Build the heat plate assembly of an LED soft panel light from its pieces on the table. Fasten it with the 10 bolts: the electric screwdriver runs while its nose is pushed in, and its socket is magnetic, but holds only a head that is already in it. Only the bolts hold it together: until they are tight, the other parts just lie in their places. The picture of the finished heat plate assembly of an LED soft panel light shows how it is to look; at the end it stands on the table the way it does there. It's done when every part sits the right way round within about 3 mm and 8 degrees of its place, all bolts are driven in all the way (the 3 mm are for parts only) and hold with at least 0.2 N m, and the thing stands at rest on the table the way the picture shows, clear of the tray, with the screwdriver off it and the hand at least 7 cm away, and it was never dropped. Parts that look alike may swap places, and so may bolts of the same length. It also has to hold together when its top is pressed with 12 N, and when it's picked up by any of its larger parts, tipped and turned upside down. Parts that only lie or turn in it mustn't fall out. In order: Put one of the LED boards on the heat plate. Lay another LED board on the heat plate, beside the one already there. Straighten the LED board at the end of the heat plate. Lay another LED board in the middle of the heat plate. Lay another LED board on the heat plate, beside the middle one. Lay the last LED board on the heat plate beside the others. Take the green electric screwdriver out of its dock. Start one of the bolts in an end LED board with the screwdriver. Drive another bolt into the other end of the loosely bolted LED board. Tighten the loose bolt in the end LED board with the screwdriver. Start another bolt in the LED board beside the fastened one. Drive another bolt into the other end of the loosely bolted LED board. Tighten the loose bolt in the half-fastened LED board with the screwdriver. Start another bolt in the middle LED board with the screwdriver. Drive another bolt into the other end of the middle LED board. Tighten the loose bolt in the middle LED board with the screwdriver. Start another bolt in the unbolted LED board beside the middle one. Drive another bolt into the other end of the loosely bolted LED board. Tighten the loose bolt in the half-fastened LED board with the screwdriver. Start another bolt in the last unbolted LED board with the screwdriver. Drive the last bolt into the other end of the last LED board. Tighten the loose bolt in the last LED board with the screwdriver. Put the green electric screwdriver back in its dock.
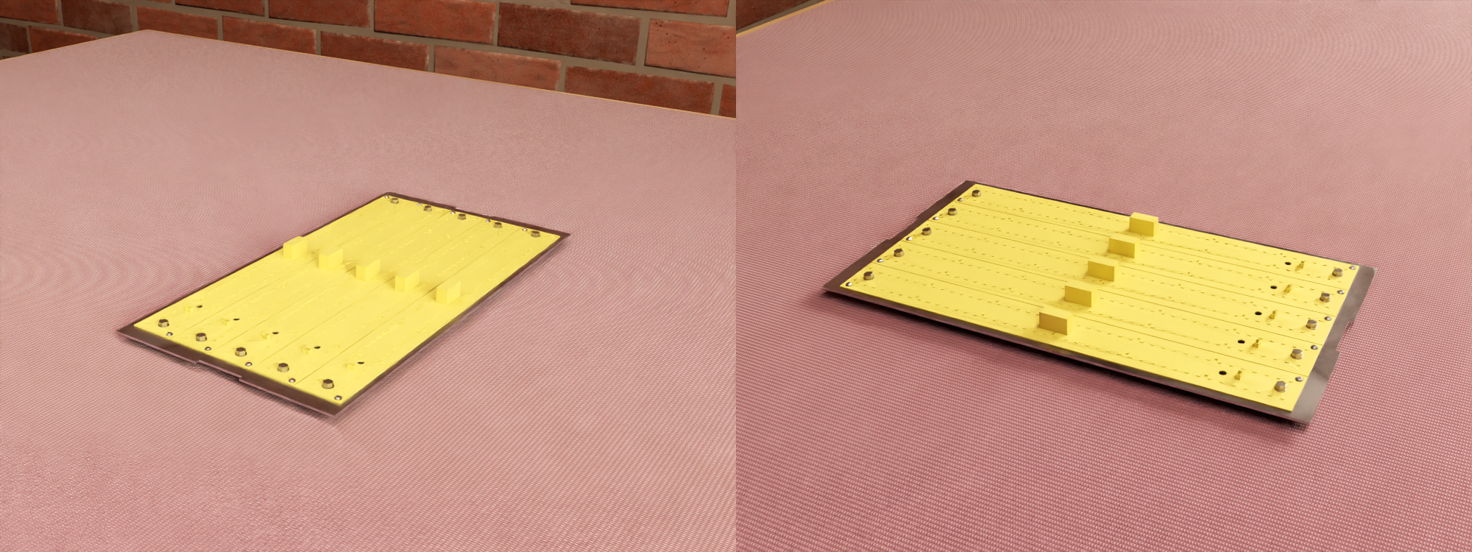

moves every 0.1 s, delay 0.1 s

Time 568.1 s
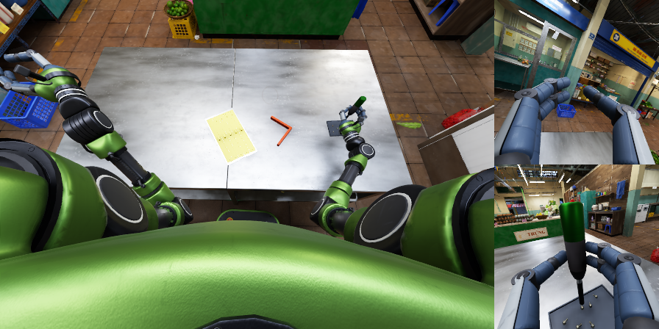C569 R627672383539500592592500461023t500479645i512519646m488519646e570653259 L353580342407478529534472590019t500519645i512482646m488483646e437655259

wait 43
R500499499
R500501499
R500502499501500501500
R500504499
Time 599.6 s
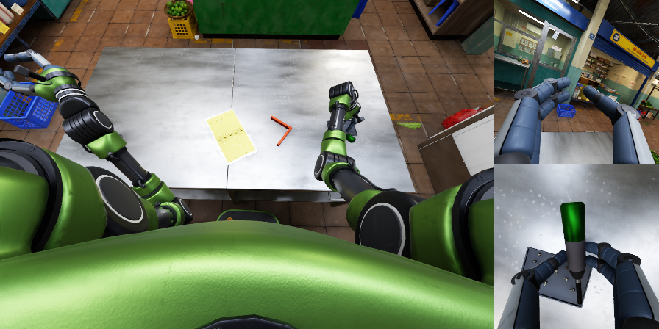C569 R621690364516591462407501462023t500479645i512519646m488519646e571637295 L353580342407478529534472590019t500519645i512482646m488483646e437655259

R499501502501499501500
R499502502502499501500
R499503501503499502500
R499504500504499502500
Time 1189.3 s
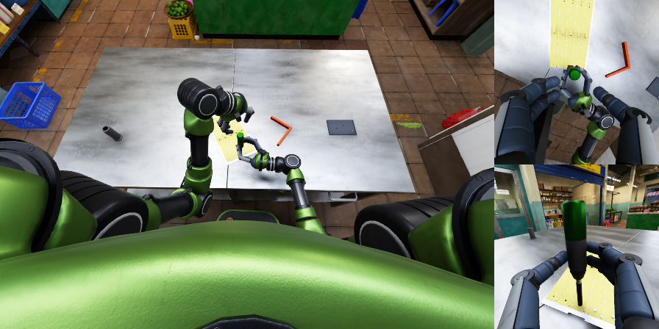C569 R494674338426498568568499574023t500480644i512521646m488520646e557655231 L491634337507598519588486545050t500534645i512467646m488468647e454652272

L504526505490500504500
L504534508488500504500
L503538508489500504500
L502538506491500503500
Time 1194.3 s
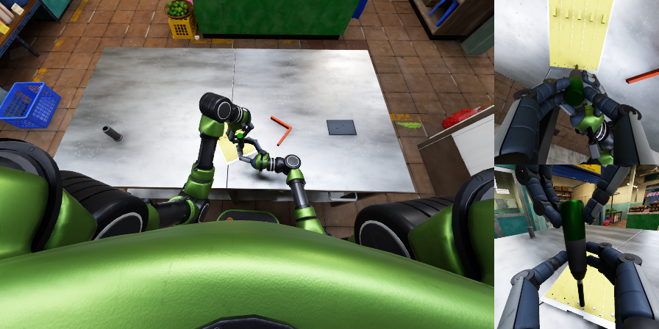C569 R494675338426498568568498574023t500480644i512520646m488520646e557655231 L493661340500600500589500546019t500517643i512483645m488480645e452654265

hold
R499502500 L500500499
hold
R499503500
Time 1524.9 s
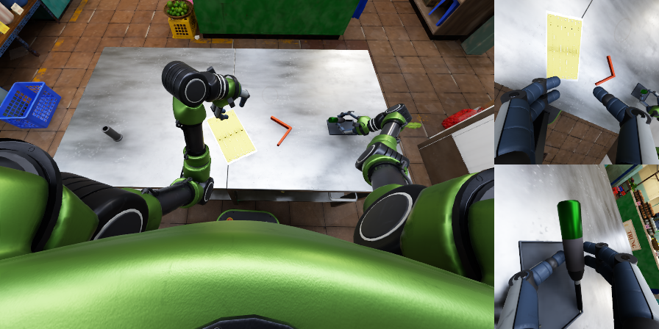C569 R621692383445551566513427567023t500476645i512516647m488516646e601624295 L488622344509595530588479543049t500534646i512468646m488467647e456649282

R501503499502500496500
R500503499502500495500
R500504499502500495500m500485495
R501503500502500495500
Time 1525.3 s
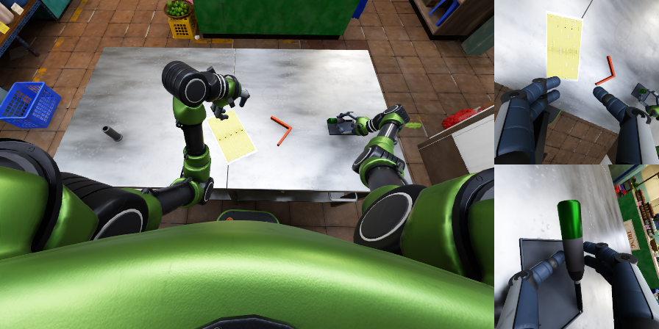C569 R621693383447553567510426566023t500476645i512516647m488516646e599627294 L488622345509595530588479543049t500534646i512468646m488467647e456649282

R500503499502500495500
R500502499502500496500
R500503499502500496500
R501502499502500496500
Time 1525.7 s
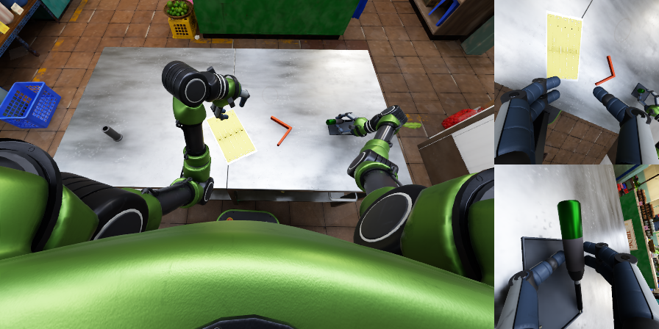C569 R621694383450554567506424565023t500476645i512517647m488516646e597630292 L488622345509595530588479543049t500534646i512468646m488467647e456649282

R501502499502501496500
R501499499501501498500
R500497499500500500500
R499493499499500502500
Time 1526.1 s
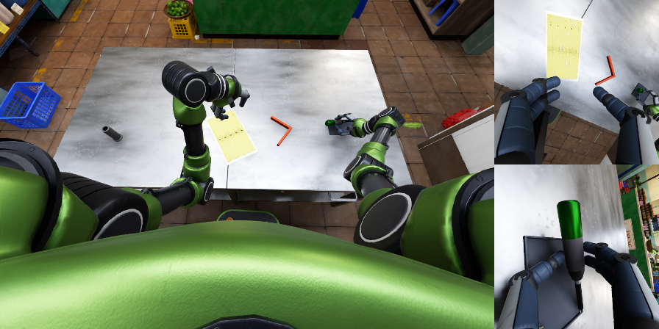C569 R620695383452555569503423564023t500476645i512516647m488517646e594633290 L488622344509595530588479543049t500534646i512468646m488467647e456649282

R498491499499500504500
R496488498498501506500
R494485497498501507500
R492483497497501508500
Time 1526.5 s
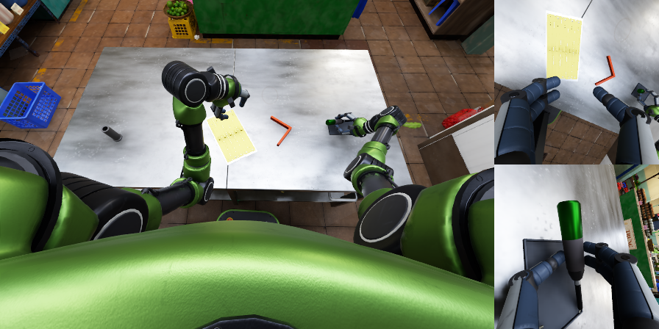C570 R620693382451554568506424565023t500476645i512516647m488517646e595632290 L488622344508595530588479543049t500534646i512468646m488467647e455649282

R491483496498500508500
R492485496498500506500m500484494
R493490496
hold
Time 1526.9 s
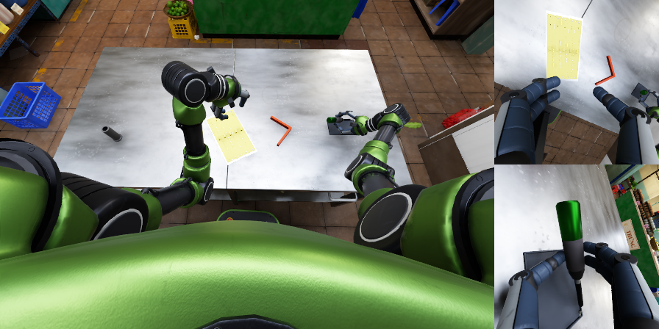C570 R617688381447552567513427567023t500476645i512516647m488517646e595632290 L487622344509595530588479543049t500534646i512468646m488467647e455649281

R497497498
hold
hold
hold
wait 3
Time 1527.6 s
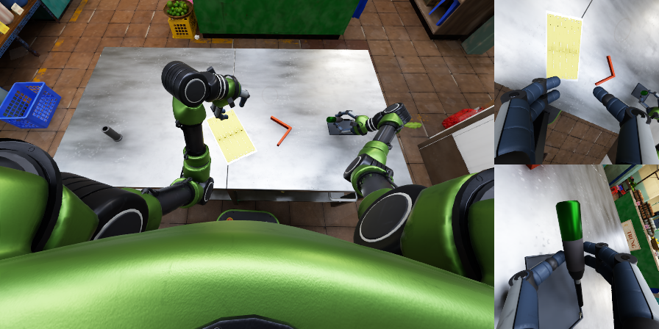C570 R616687381446552566514428568023t500476645i512516647m488517646e594633289 L487622344509595530588479543049t500534646i512468646m488467647e455649281

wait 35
Rm500484493
hold
hold
Rm500484494
hold
hold
hold
hold
hold
hold
hold
hold
hold
hold
hold
hold
hold
hold
hold
hold
hold
R498494499
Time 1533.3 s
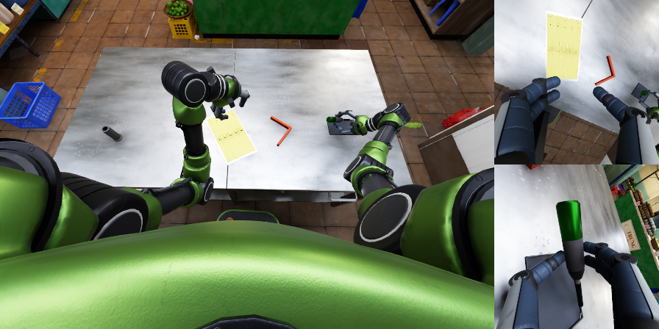C570 R616687381446552566514428568023t500476645i512516647m488517646e594633289 L487622344509595530588479543049t500534646i512468646m488467647e455649281

R494486499501500501500
R484480498501500503500
R469480497502499505500
R455484495502499507500
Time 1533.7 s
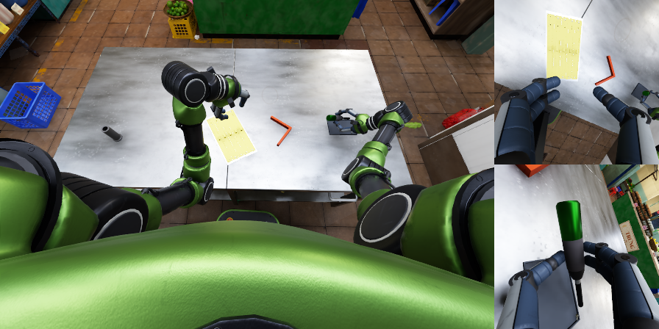C570 R613683381445550567516428567023t500476645i512516647m488517646e593634288 L487622344508595530588479543049t500534646i512468646m488467647e455649281

R445488495503499509500
R440489494503499510500
R439490493502498511500
R440489491502498511500
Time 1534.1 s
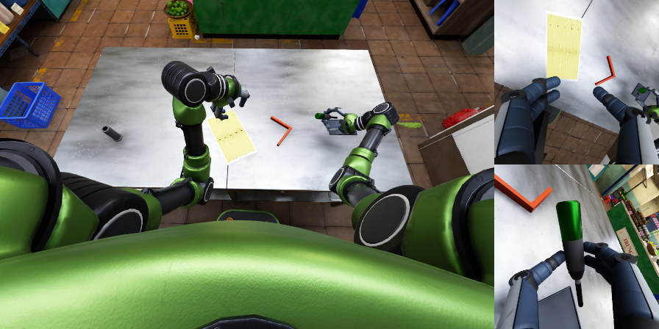C570 R598680380441544567521428566023t500476645i512516647m488517646e585641283 L487622344508595530588479543049t500534646i512468646m488467647e455649282

R442488489501498512500
R443488487501498512500
R442488486500498512500
R441489485499498512500
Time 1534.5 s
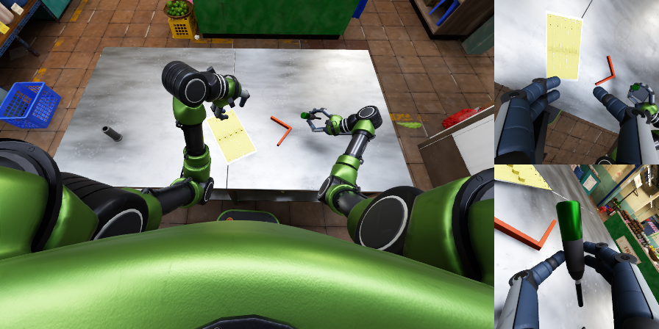C570 R578676377434535567529430565023t500476645i512516647m488517646e576647276 L487622344508595530588479543049t500534646i512468646m488467647e455649282

R442490483499498512500
R443491482498497512500
R444492482498497512500
R445492482497497512500
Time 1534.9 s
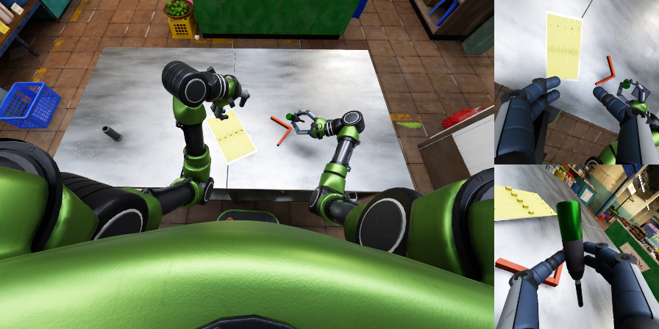C570 R555672371428525564538437567023t500476645i512516647m488517646e568651268 L488622344509595530588479543049t500534646i512468646m488467647e456649282

R447493481497497512500
R449493480496496512500
R450493479496496512500
R450493479495496512500
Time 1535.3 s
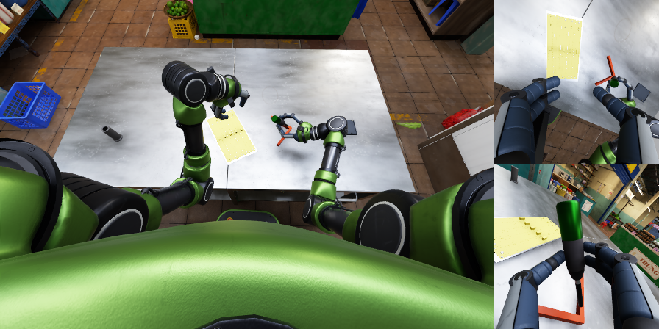C569 R537670365423518561544445571023t500476645i512516647m488517646e562653262 L488622344509595530588479543049t500534646i512468646m488467647e456649282

R451494478494496512500
R452494477493496512500
R454494475493496512500m500484493
R454495474493495512500
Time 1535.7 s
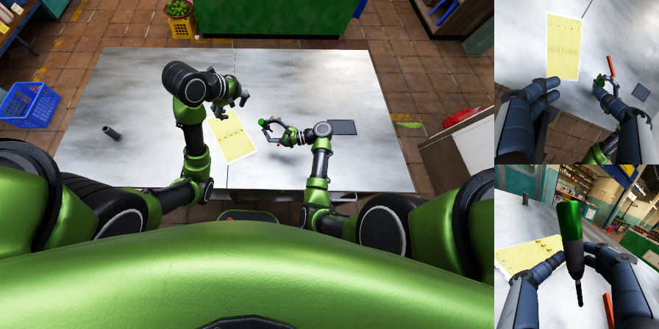C569 R521668357418511556547457577023t500476645i512516647m488517646e559655255 L488622344509595530588479543049t500534646i512468646m488467647e456649282

R454497471492495512500
R454498471492494512500
R455498470491494511500
R455497471491494511500
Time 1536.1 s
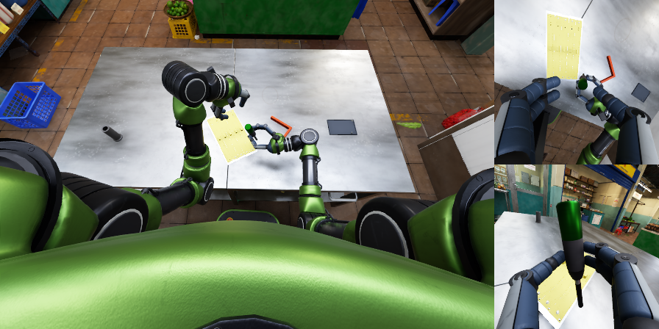C569 R507667349415506552548470582023t500476645i512516647m488517646e556655249 L488622345509595530588479543049t500534646i512468646m488467647e456649282

R456497473490494511500
R458498475489494510500
R461499476489493510500
R466500478490493508500
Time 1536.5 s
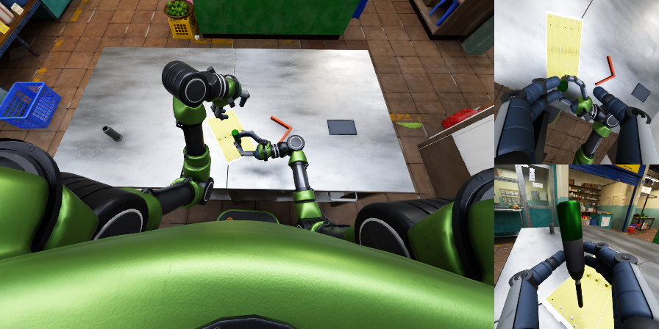C569 R490666339411500545544488589023t500476645i512516647m488517646e556655244 L488622345509595530588479543049t500534646i512468646m488467647e456649282

R472503481492494507500
R479508486494496505500
R487513492
R493514496
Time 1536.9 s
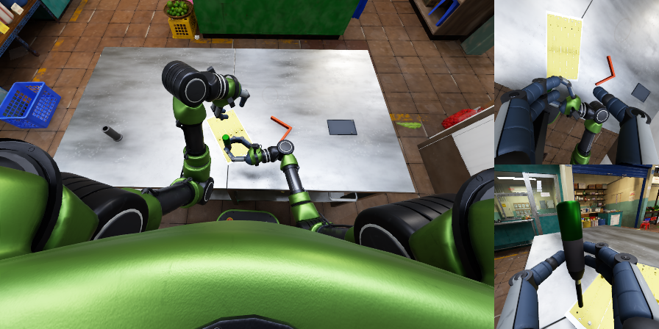C569 R480668333408497539539500592023t500476645i512516647m488517646e556655244 L488622345509595530588479543049t500534646i512468646m488467647e456649282

Rt500520493
hold
R500500499
hold
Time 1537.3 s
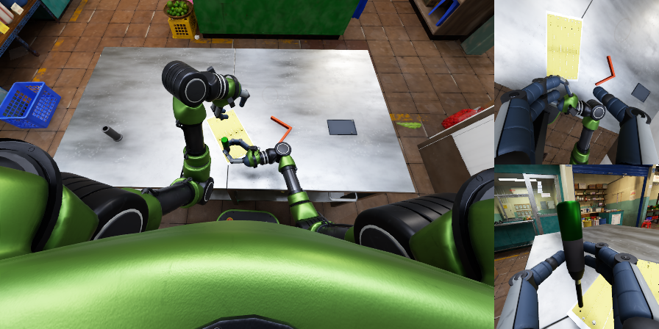C569 R479671332408497539539501592023t500476645i512516647m488517646e555655244 L488622345509595530588479543049t500534646i512468646m488467647e456649282

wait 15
Rm500484494
hold
hold
hold
hold
hold
hold
hold
hold
hold
Ri500481492
hold
hold
hold
hold
R500501499
R500502499
R500503498
R500502498
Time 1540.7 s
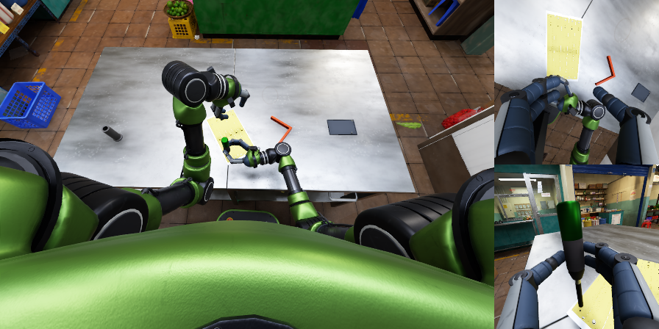C569 R479672332408497539539501592023t500476645i512516646m488517646e555655245 L488622345509595530588479543049t500534646i512468646m488467647e456649282

R500502498
hold
hold
hold
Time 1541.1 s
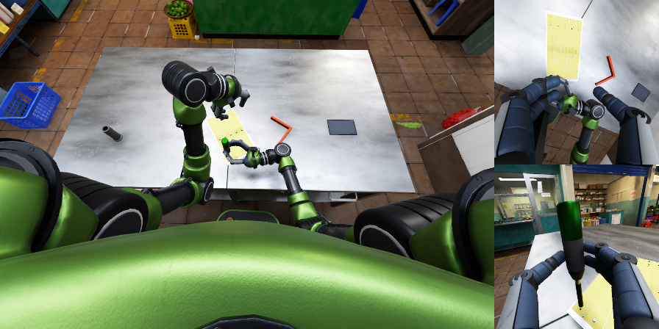C569 R479673332408497539539501592023t500476645i512516646m488517646e555655245 L488622345509595530588479543049t500534646i512468646m488467647e456649282

R500500500
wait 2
R500500499
R500501499
hold
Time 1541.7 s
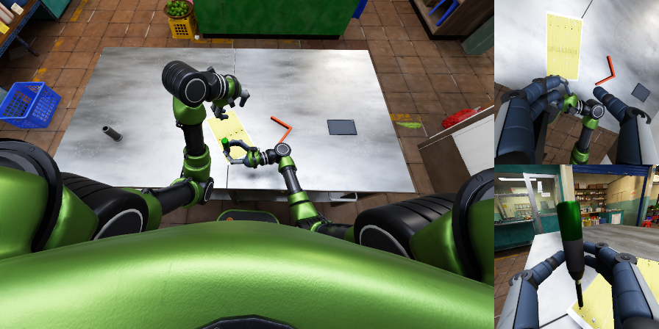C569 R479673332408497539539501592023t500476645i512516646m488517646e555655245 L488622345509595530588479543049t500534646i512468646m488467647e456649282

R500501499
R500501499
R500502499
R500502499
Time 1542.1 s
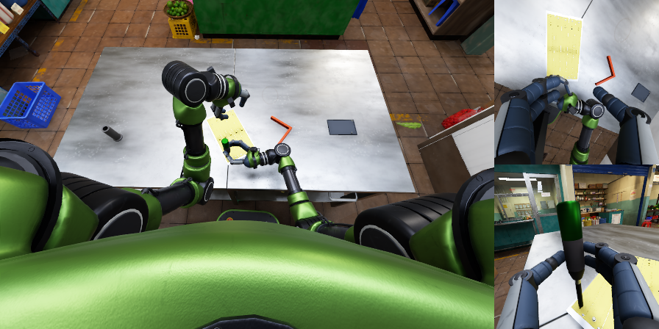C569 R479674332408497539539501592023t500476645i512516646m488517646e555655245 L488622345509595530588479543049t500534646i512468646m488467647e456649282

R500502499
hold
R500502498
R500502498
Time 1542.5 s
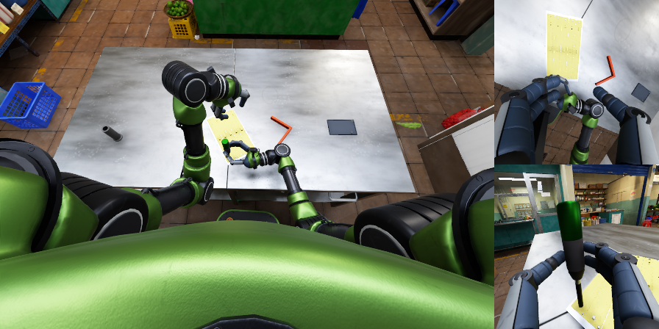C569 R479675332408497539539501592023t500476645i512516646m488517646e555655245 L488622345509595530588479543049t500534646i512468646m488467647e456649282

hold
hold
hold
hold
R500499499
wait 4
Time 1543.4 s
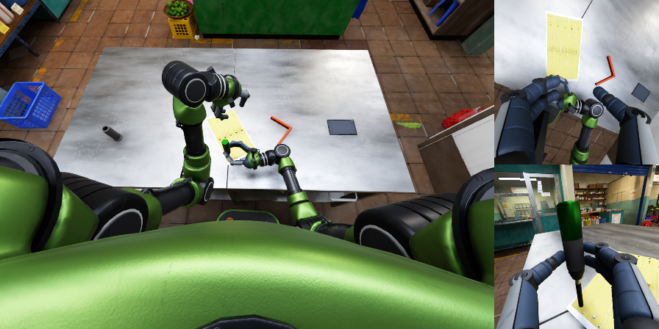C569 R479675332408497539539501592023t500476645i512516646m488517646e555655245 L488622345509595530588479543049t500534646i512468646m488467647e456649282

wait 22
R500497499
R500495499
R500493499
R500492499500500501500
R502493500
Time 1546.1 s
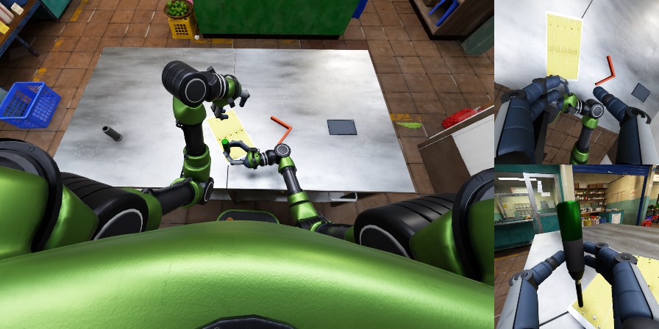C569 R479674332408497539539501592023t500476645i512516646m488517646e555655245 L488622345509595530588479543049t500534646i512468646m488467647e456649282

R504495501
hold
hold
hold
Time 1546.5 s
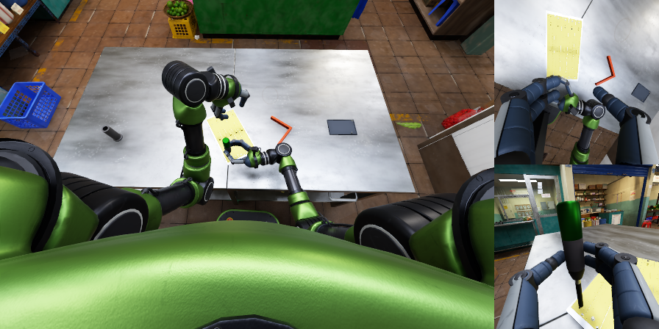C569 R480673333408496539539501592023t500476645i512516646m488517646e555655245 L488622345509595530588479543049t500534646i512468646m488467647e456649282

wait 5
R500500499
hold
R500501499
hold
hold
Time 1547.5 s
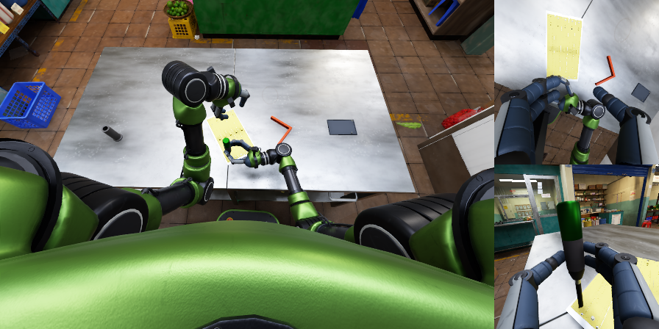C569 R480673333408496539539501592023t500476645i512516646m488517646e555655245 L488622345509595530588479543049t500534646i512468646m488467647e456649282

R500500499
hold
R500500499
hold
R500500499
R499500499
hold
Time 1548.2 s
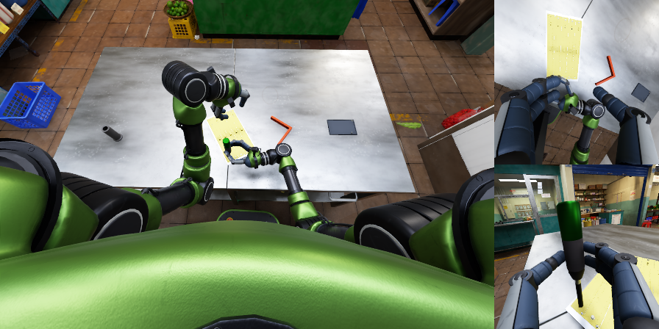C569 R480674333408496539539501592023t500476645i512516646m488517646e555655245 L488622345509595530588479543049t500534646i512468646m488467647e456649282

R499500499
R500500499
R500501499
hold
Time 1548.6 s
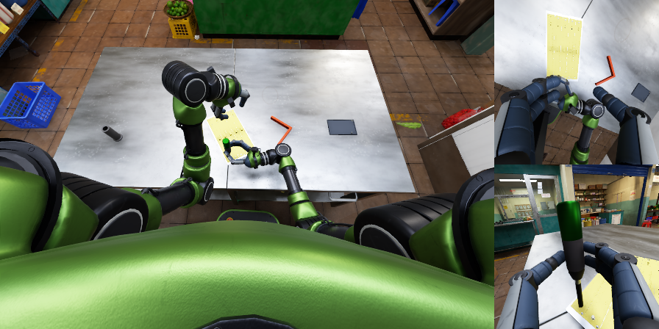C569 R480674333408496539539501592023t500476645i512516646m488517646e555655245 L488622345509595530588479543049t500534646i512468646m488467647e456649282

hold
R499500499
hold
hold
hold
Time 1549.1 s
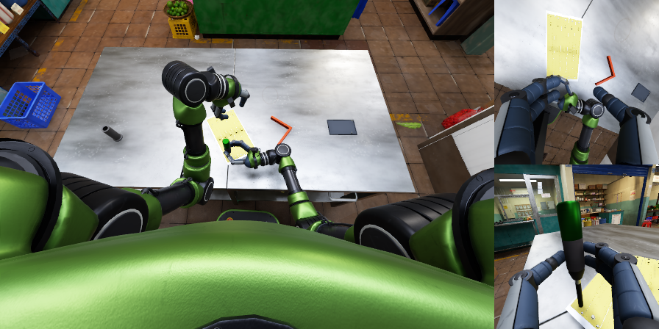C569 R480674333408496539539501592023t500476645i512516646m488517646e555655245 L488622345509595530588479543049t500534646i512468646m488467647e456649282

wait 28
R501498499
R504490501500502500500
R510483505500504500500
R522478513500510500500
R535479520501515500500
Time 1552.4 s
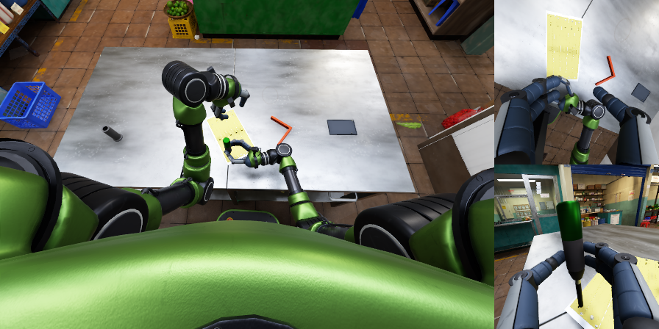C569 R481673333408496540540501592023t500476645i512516646m488517646e556655244 L488622345509595530588479543049t500534646i512468646m488467647e456649282

R546480526501519500500
R552481529501521500500
R554482529501522501500
R554483528501522501500
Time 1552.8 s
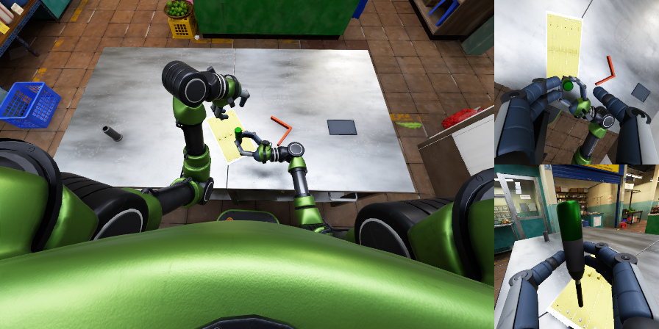C569 R495665342418496557557500582023t500476645i512516646m488517646e556655239 L488622345509595530588479543049t500534646i512468646m488467647e456649282

R554484526501522501500
R555484524500522500500
R557485522500522500500
R559486521501522500500
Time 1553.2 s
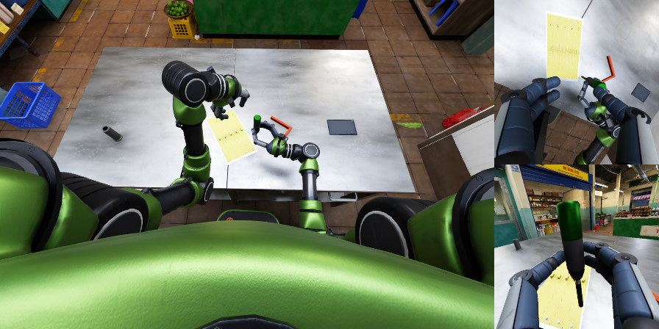C569 R512661351433495574574500567023t500476645i512516646m488517646e555655235 L488622345509595530588479543049t500534646i512468646m488467647e456649282

R560489520501522501500
R560491520501522501500
R561494519500522500500
R562497518500522500500
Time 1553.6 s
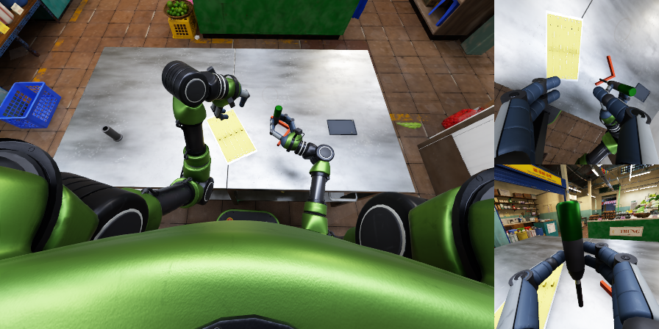C569 R532657359453495588588500547023t500476645i512516646m488517646e554655234 L488622345509595530588479543049t500534646i512468646m488467647e456649282

R562499516500522500500
R562500514501522500500
R562501512501522500500
R562502510500521500500
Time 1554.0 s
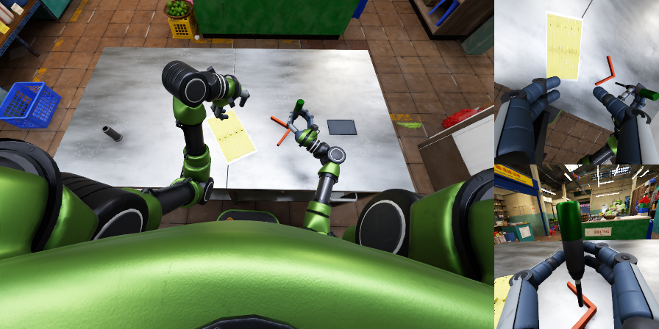C569 R554656365477495597597501523023t500476645i512516646m488517646e553655235 L488622345509595530588479543049t500534646i512468646m488467647e456649282

R562504509500521501500
R562506508500521500500
R562508506500522500500
R561508504500522500500
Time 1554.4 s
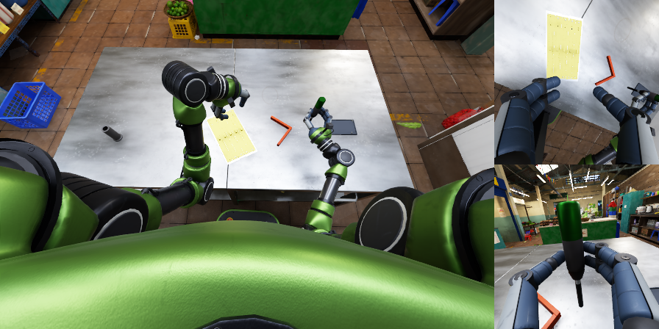C569 R578657370504494600600501496023t500476645i512516646m488517646e553655237 L488622345509595530588479543049t500534646i512468646m488467647e456649282

R561509501500521501500
R561509499500521501500
R559510499500520500500
R554511499500519500500
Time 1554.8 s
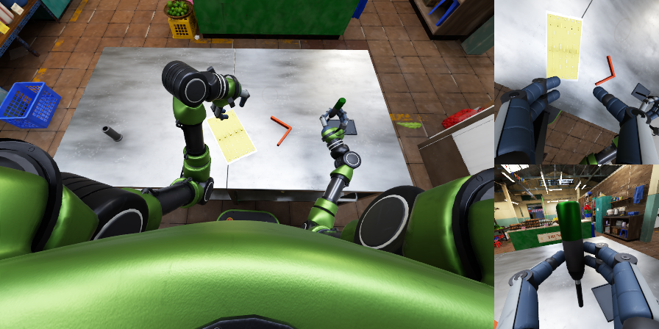C569 R600661371529494596596501472023t500476645i512516646m488517646e554655240 L488622345509595530588479543049t500534646i512468646m488467647e456649282

R546510500500517500500
R538508499500514500500
R529506498500511500500
R522504497500508500500
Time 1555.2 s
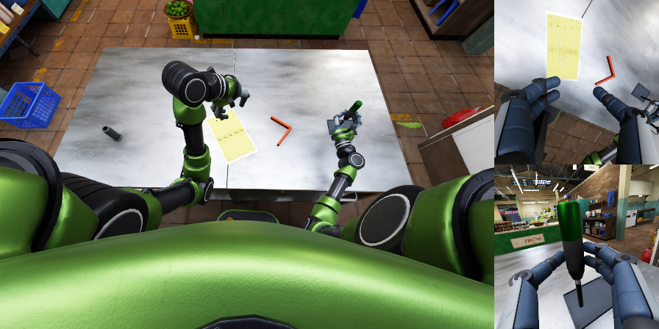C569 R618664370547495588588502453023t500476645i512516646m488517646e557655244 L487622345509595530588479543049t500534646i512468646m488467647e455649282

R513502497
R506500498500503500500
R501499499
hold
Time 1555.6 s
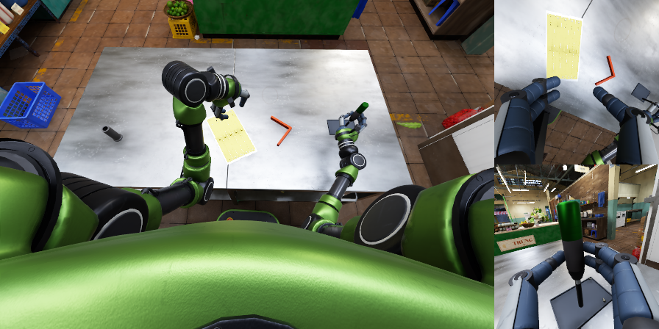C569 R624666370553495584585502447023t500476645i512516646m488517646e558655245 L487622345509595530588479543049t500534646i512468646m488467647e455649282

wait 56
Rm500483493
hold
hold
hold
hold
hold
hold
hold
hold
hold
hold
hold
hold
hold
hold
hold
hold
hold
hold
hold
hold
hold
hold
hold
hold
hold
hold
hold
hold
hold
hold
hold
hold
hold
hold
hold
hold
hold
hold
hold
hold
hold
hold
hold
hold
hold
hold
hold
hold
hold
hold
hold
hold
hold
hold
hold
R501497499
R506493499500502500500
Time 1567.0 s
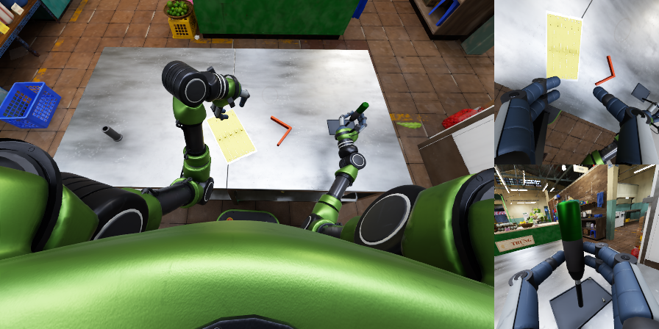C569 R624666370554495584584502446023t500476645i512516646m488517646e558655245 L487622345509595530588479543049t500534646i512468646m488467647e455649282

R515491499500505500500
R526497499500508500500
R535506498500511500500
R537512498500511500500i500481491
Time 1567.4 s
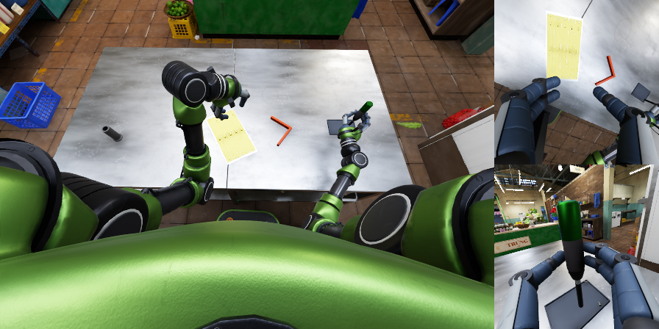C569 R628664370558495581582502442023t500476645i512516646m488517646e559655246 L487622345509595530588479543049t500534646i512468646m488467647e455649282

R531514498500510501500
R520515499500507500500
R509514499i500482492
hold
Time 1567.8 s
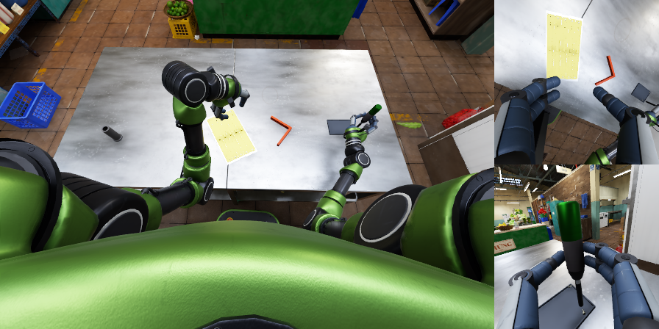C569 R639669369567495574574502433023t500476645i512516646m488516646e562655250 L487622345509595530588479543049t500534646i512468646m488467647e455649282

hold
R499500499
hold
hold
